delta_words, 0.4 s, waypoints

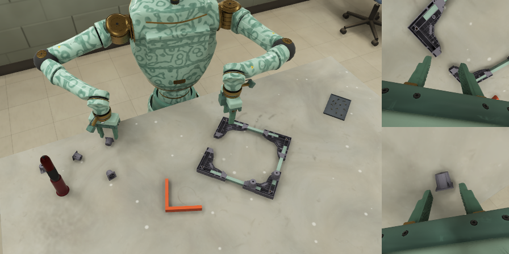R -343 1049 874, 0 100 0, -99 0 14, 51. L 151 934 881, 0 100 0, 25 0 -97, 52. Base. Camera 1086, 0 75 66, 100 0 0

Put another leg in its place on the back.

R down 18 tipaway 0 L right 0 B500500500
